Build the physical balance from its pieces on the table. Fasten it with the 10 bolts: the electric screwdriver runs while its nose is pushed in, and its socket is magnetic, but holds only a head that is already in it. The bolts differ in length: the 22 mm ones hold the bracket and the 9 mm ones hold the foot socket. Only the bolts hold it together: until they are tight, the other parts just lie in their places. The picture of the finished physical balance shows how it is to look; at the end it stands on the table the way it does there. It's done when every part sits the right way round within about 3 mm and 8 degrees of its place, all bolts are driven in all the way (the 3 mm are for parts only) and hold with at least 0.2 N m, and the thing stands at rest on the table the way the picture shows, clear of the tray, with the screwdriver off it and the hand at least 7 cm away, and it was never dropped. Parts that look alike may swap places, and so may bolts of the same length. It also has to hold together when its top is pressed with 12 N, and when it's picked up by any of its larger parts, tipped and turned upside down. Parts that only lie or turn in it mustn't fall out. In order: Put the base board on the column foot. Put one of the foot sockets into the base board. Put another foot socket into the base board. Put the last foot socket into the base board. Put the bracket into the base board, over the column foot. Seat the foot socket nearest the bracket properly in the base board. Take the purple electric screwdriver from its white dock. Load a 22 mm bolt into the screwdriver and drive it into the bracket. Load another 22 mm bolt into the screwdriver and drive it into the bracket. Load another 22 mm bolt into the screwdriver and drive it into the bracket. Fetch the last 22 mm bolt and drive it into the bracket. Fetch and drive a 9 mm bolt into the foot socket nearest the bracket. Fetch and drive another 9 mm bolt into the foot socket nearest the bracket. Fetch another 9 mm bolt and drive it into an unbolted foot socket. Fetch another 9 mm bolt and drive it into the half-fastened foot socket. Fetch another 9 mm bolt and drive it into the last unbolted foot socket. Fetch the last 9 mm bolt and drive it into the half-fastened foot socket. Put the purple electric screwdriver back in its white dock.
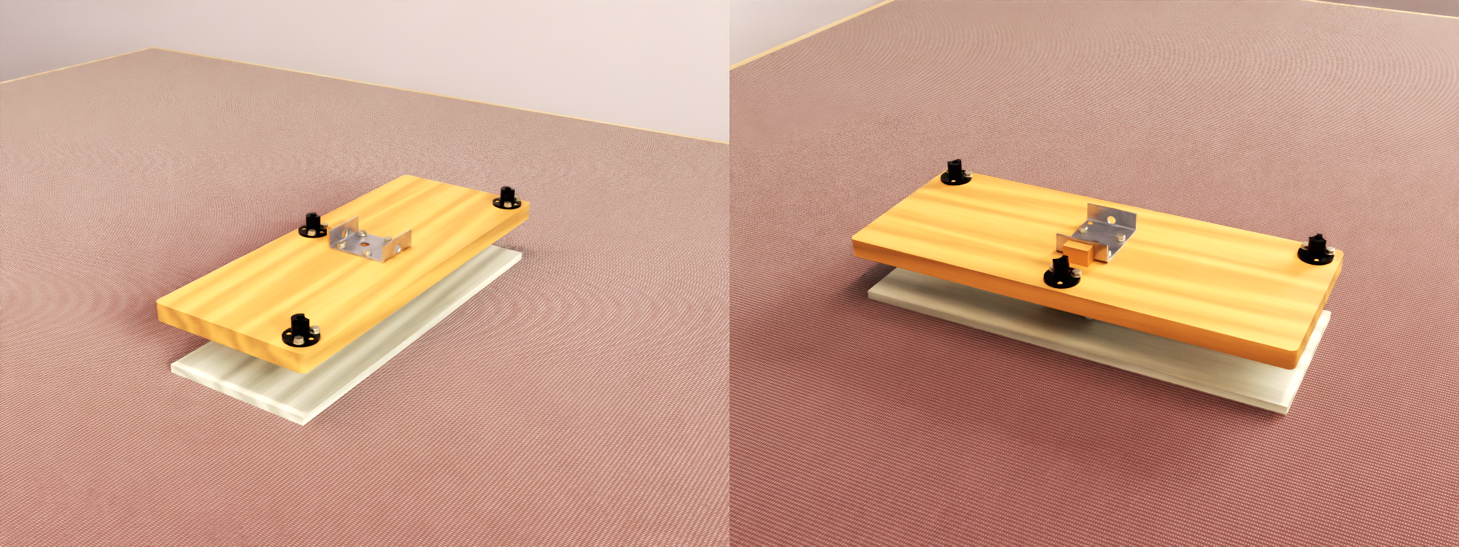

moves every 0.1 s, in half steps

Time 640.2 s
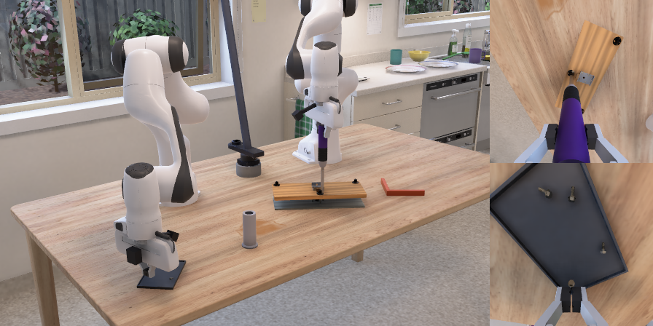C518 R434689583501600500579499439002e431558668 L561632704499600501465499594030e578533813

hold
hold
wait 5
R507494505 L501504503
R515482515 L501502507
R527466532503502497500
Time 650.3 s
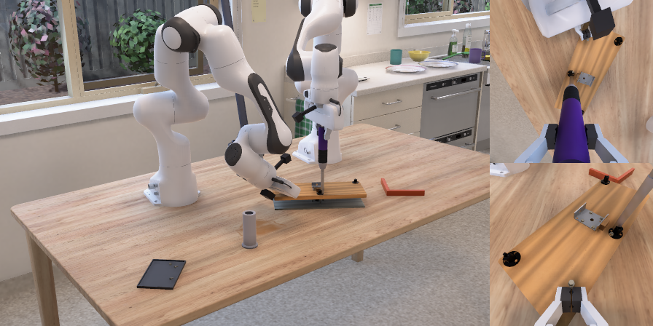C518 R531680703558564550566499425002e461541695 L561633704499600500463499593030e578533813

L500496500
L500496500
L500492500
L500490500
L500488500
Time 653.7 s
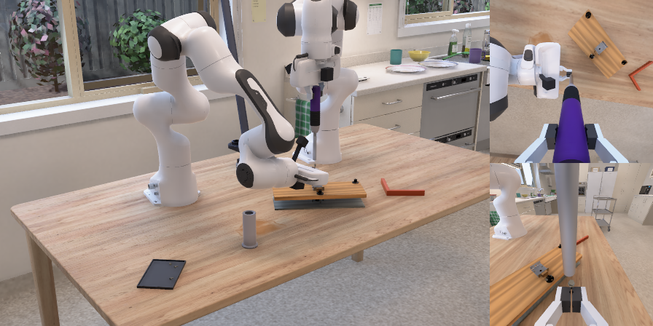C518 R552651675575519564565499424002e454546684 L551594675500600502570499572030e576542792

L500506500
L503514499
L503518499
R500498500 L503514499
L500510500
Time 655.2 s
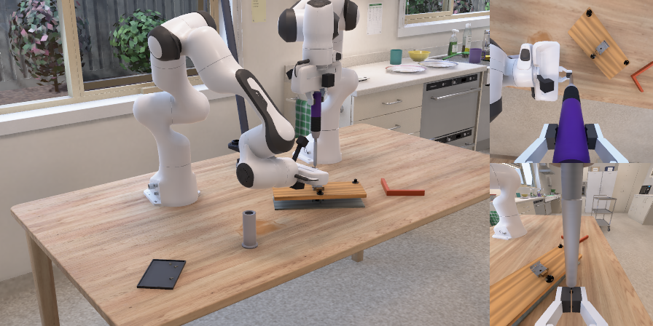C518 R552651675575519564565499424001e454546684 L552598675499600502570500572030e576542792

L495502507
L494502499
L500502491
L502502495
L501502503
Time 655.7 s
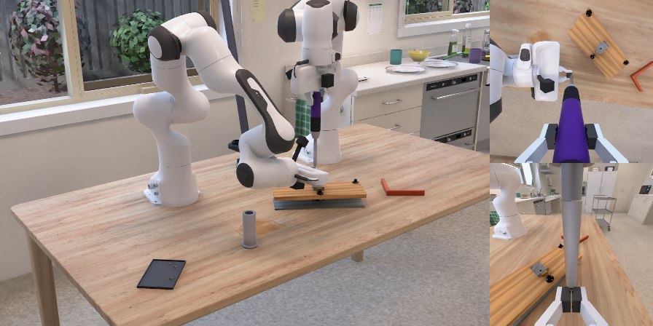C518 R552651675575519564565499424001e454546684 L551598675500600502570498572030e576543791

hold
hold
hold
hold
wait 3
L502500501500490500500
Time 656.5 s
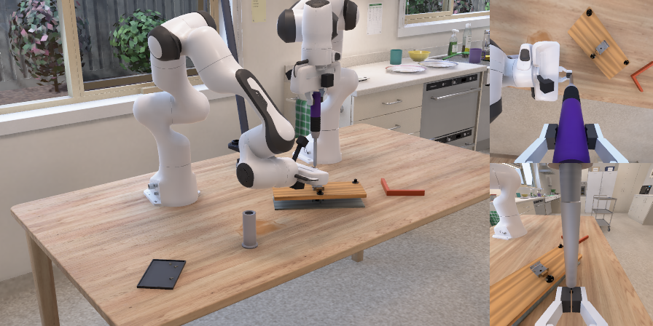C518 R552651675575519564565499424001e454546684 L551599675500600501569499572030e576542792

L500500500500450500500
L499500502500410500500
L497500501500392500500
L500498500500388500500
L499498497502388501500
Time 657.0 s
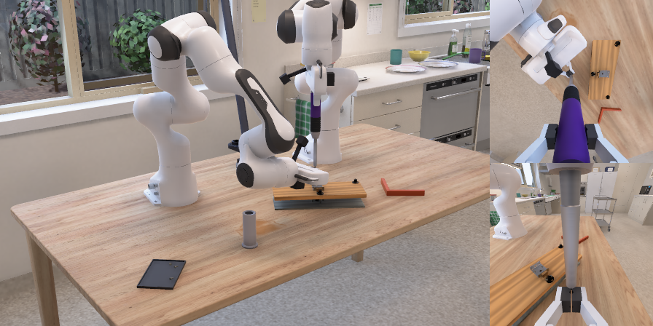C518 R552651675575519564565499424001e454546684 L551599675499600501489499599030e575542793

L499498497500390500500
L498498499500390500500
L500498500500400500500
L501498498500440500500
hold
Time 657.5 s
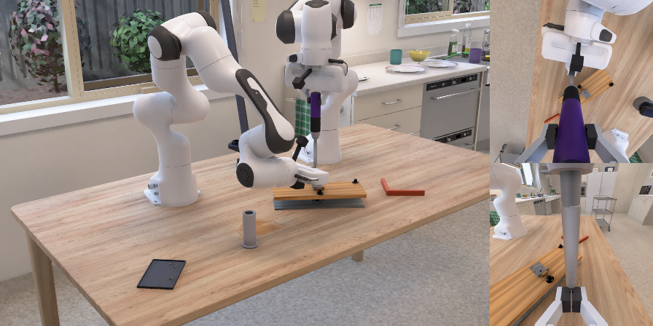C518 R552651675575519564565499424001e454546684 L551599675500600500421500562030e574542793

L500500500
hold
hold
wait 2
R500500500500500500514
R500500500500500500509
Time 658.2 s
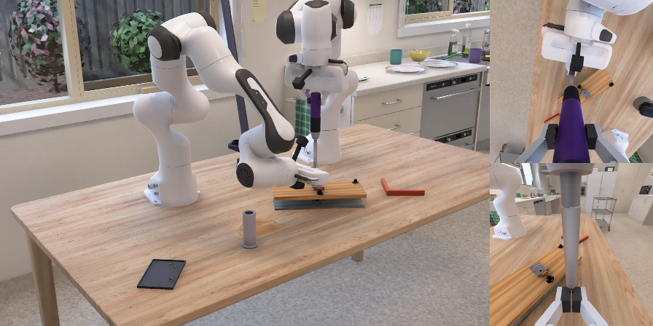C518 R552651675575519564565499424001e454546684 L551599675500600500422500562030e574542793

hold
hold
hold
hold
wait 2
R498502499
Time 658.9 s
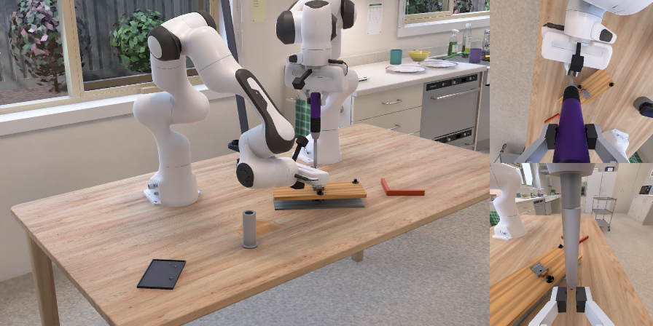C518 R552651675575519564565499424010e454546684 L551599675500600500422500562030e574542793

R493504495
R490504489
R486504487
R489504491
R493504495
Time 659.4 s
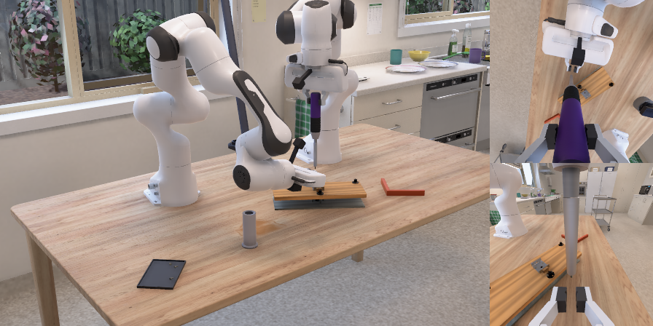C518 R549652672575519564565499424010e453546683 L551599675500600500422500562030e574542794

hold
hold
hold
hold
hold
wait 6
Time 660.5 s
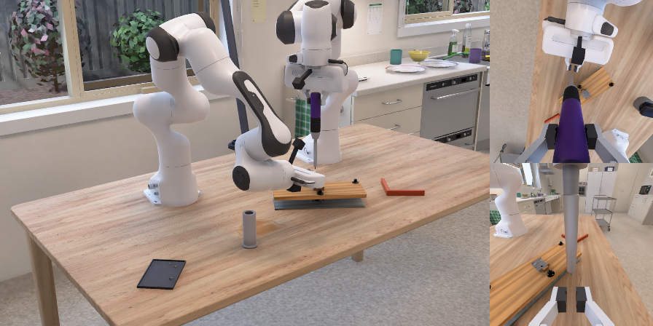C518 R549652672575519564565499424010e453547683 L551599675500600500422500562030e574542793

hold
hold
hold
hold
hold
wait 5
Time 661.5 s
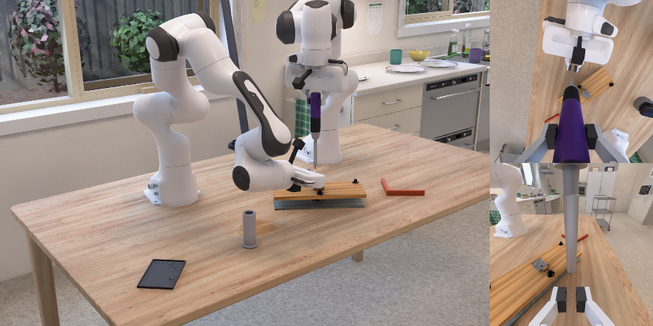C518 R549652672575519564565499424010e453547683 L551599675500600500422500562030e574542793

hold
hold
hold
hold
hold
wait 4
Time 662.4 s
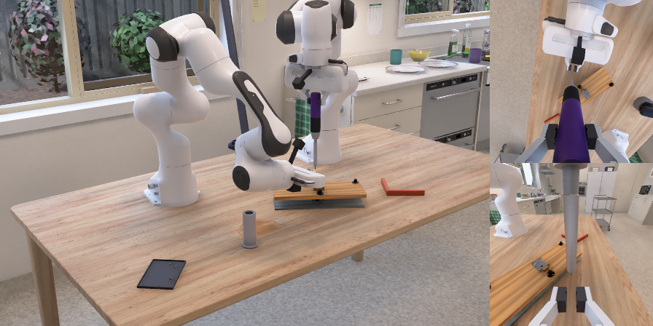C518 R549652672575519564565499424010e453547683 L551599675500600500422500562030e574542793

hold
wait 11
R493498495498498499500 L498498505
R479494484496498498500 L490498517500504500500
R461490470485498495500 L478506534500510500500
R446484459465492491500 L467518555500516500500
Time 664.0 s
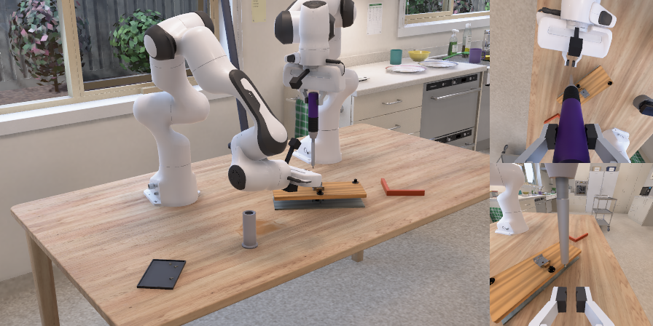C518 R545651669574521564566494425010e451545684 L549600678500600500424500565030e574540797

R437480450450486489496 L459532567500520500500
R431478448442482487500 L454536574500522500500
R430478447442480487500 L453538576502522501500
R431480448442478487504 L455536576502522501500
R430484447443474490500 L457538577502522501500
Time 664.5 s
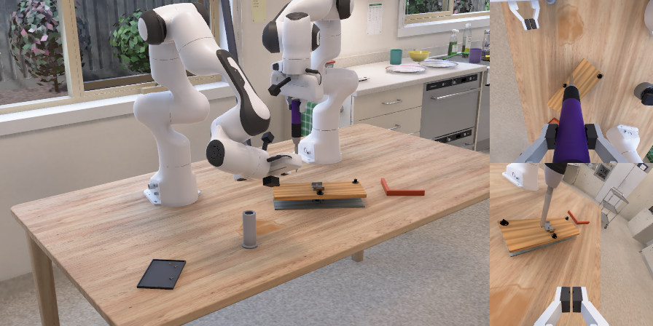C518 R527645656569543558573453450002e447537697 L538610697499600500438500579030e574534811

R425490447443470490500 L458538580500522500500
R424496444445468491500 L455538581500522500500
R424504444447466492500 L456536579500522500500
R423510446448464494500 L460538576502522501500
R422518448450462495500 L463536569502520501500
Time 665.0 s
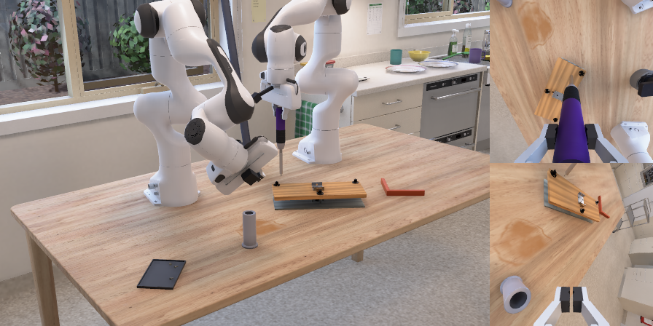C518 R507645642557566549575434502003e443535702 L526620718499600500456500590030e574531823

R426526450451460496500 L470534557503516499500
R425534447452458499500 L483528534501512498500
R425538447454456499500 L491524516500508500500
R429542449456456500500 L498520505
R432544450457454503500 L499516502
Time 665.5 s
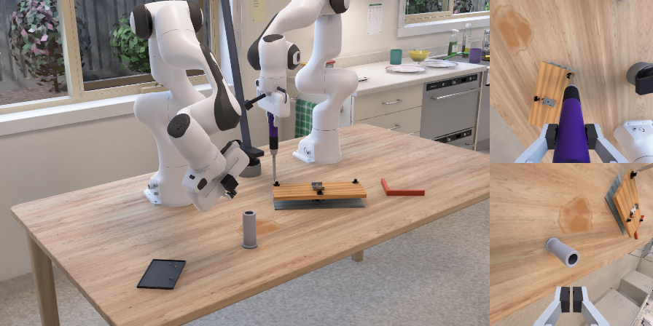C518 R487653628542583537561444556003e441536699 L522628727499600501465499594030e574531825

R434546451458450506500e484510473
R433550453462450507500
R435554454464450508500
R437558455465448509500
R439560455466446511500
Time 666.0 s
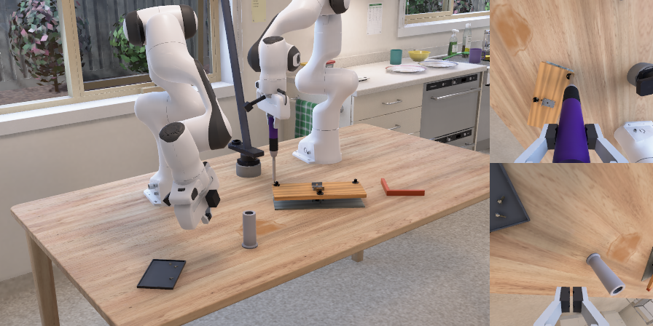C518 R470666616524595521527472592003e437540691 L522629727499600501465499594030e574531825

R441562456470446513500
R443562457471444516500
R445560460475446517500
R457558470477452516500
R468552479484462512500
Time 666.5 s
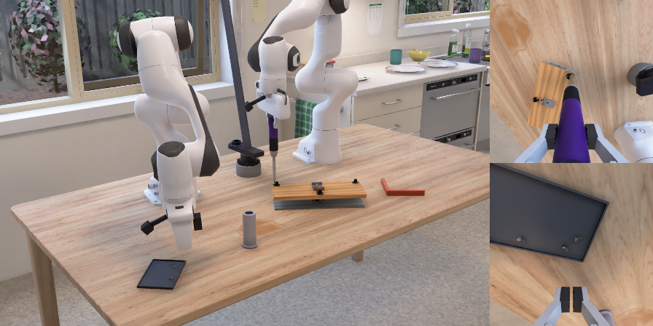C518 R455682606504600505480496598003e434547680 L522629727499600500465499594030e574531825

R482542487490476509500
R492530492496488505500
R496524498
R497518501
hold
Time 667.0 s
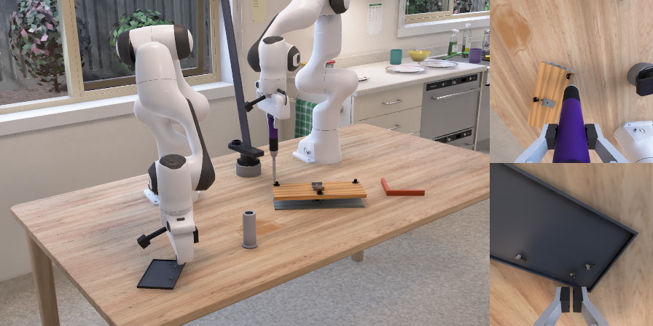C518 R452690604500600501469499595003e434552674 L522629727499600501465499594030e574531825

hold
hold
R500500500
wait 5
R500500500499498502500
R500502500499490502500 L500504500
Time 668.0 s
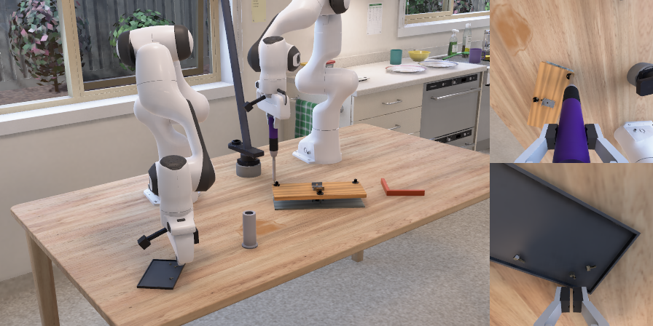C518 R452690604499600501469499595003e435552674 L522629727499600501465499594030e574531825

R499502502500478500500 L499508502
R497504503500464500500 L499508502
R496504505500454500500 L500504500
R498504505501454498500 L500504500
R498504505501460498500 L502504501
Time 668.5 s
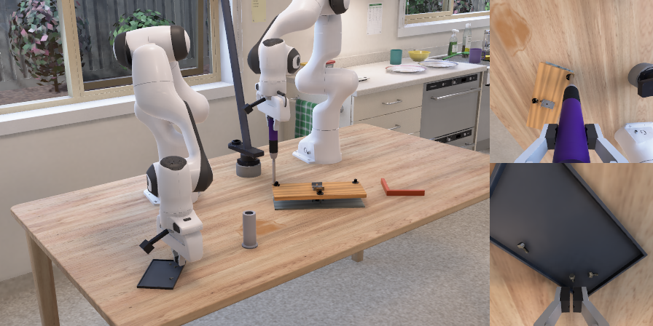C518 R451691605499600501439499580003e432552674 L522631727499600501465499594030e573531824

R498504504500472500500
R499504502500484500500
R497504501
R500504500
R501504498
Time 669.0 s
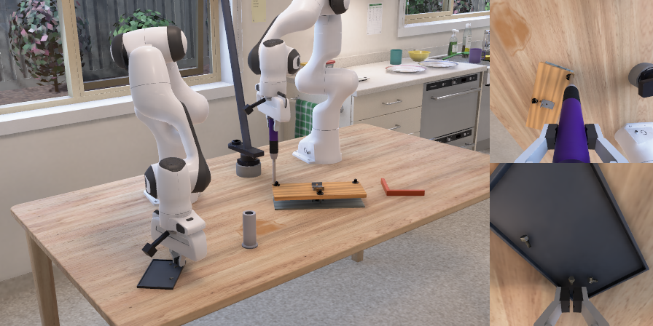C518 R451692605499600501429499570003e430553673 L522632727499600501465499594030e573531824

R497502497
R495500496
R495498496
R497500497
R495500496
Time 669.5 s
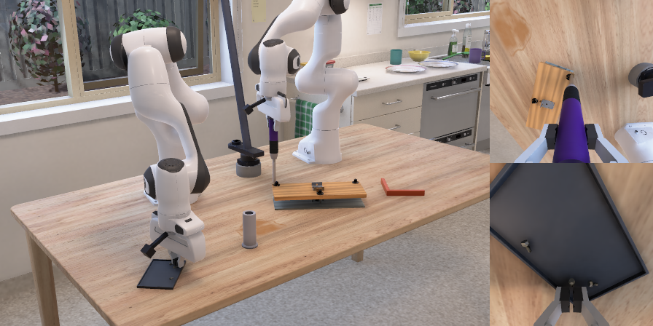C518 R450692604499600501429499570003e430553673 L522631727499600501465499594030e573531824

R495500496
R497500497
R497500497
R497500497
R495500496
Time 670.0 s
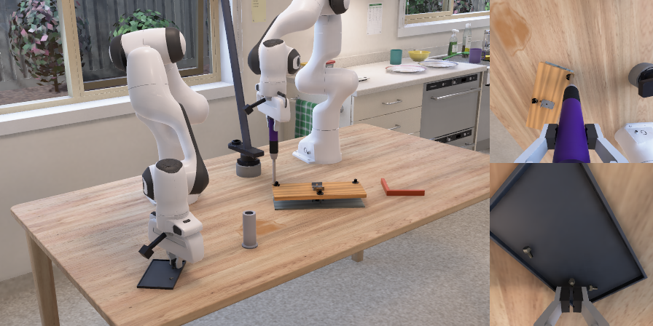C518 R449692603499600501429499570003e429554672 L522631727499600501465499594030e573531824

hold
R495500496
R495500496
R495500496
R497500497
